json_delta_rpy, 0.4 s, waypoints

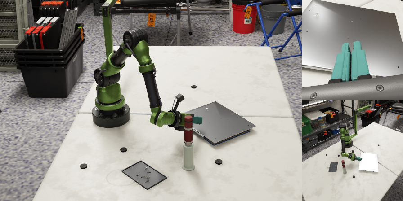R 394 -120 72, 68 62 -40, 73 -62 28, 6. Camera 422 -1718 1019, -12 87 -47, 99 11 -4

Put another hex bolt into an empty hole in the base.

{"arm": {"position": {"x": 35.7, "y": 39.3, "z": 5.0}, "rotation": {"roll": 14.7, "pitch": 1.2, "yaw": -4.8}, "grip": 0.00}}
